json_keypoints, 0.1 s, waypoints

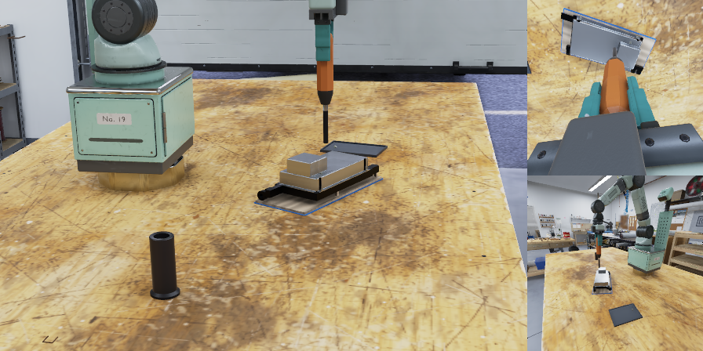R 432 -60 304, 1 -1 -100, -1 -100 1, 32. Camera 637 -1728 570, -19 94 -30, 98 19 -2
{"arm": {"points": [431.0, -59.3, 423.6, 432.0, -33.8, 303.5, 431.4, -86.1, 303.7]}}

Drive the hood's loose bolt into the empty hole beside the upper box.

{"arm": {"points": [429.7, 14.0, 406.0, 431.9, 23.5, 286.0, 428.8, 3.7, 286.0]}}
